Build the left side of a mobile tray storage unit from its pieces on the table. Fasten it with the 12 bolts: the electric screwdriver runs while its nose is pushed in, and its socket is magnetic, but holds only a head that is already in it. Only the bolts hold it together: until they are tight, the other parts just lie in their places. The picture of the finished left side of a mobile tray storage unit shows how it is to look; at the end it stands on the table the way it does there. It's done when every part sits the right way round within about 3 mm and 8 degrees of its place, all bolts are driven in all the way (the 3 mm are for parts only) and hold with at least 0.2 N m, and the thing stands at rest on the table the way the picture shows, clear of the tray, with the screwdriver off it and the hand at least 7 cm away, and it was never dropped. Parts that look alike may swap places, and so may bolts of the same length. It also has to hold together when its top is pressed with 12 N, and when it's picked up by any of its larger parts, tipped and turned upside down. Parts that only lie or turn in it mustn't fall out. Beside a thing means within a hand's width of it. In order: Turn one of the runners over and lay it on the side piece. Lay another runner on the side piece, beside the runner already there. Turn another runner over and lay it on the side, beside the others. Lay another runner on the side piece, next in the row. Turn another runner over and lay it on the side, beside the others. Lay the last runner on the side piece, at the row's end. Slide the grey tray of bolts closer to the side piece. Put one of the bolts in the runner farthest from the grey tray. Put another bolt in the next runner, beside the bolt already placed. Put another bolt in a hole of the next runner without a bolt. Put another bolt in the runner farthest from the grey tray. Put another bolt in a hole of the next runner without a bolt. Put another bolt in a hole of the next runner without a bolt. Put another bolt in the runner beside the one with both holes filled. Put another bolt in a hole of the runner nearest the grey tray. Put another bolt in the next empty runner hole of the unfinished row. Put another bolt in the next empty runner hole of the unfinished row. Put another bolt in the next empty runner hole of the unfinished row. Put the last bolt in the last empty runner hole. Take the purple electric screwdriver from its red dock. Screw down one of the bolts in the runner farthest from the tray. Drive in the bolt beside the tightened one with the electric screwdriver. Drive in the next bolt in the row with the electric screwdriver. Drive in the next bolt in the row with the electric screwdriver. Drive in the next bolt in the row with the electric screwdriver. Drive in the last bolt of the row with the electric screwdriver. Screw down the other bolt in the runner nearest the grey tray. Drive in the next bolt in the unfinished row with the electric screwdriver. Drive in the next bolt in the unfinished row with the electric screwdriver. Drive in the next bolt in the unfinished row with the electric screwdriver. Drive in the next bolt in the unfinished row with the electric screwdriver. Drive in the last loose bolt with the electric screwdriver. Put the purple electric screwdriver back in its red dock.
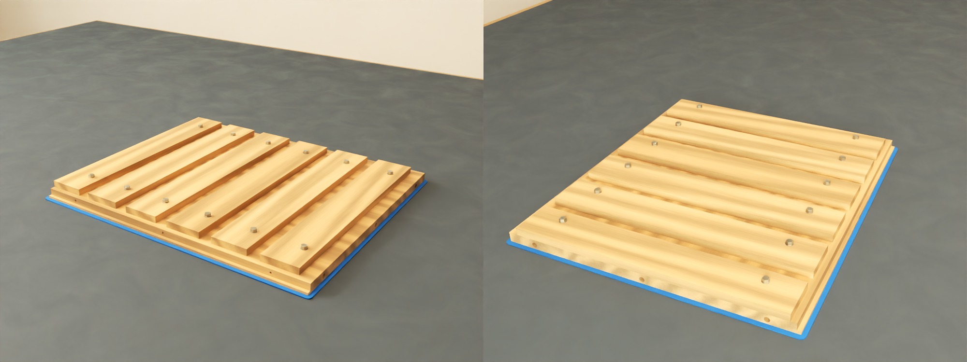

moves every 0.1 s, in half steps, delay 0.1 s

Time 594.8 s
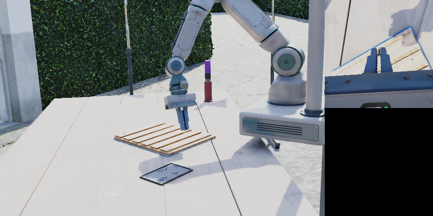C514 R514624651510595470405500468006e552497696

R530500604531512509500
R531504601531512507500
R528512590528510505500
R523522575526510504500
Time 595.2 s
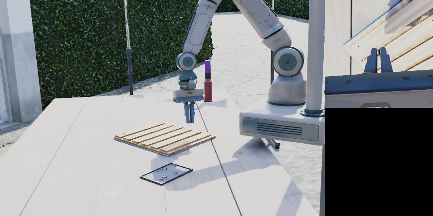C514 R520624672502599489403500476006e561489690

R516530550517506504500
R511532526511504501500
R504524509
hold
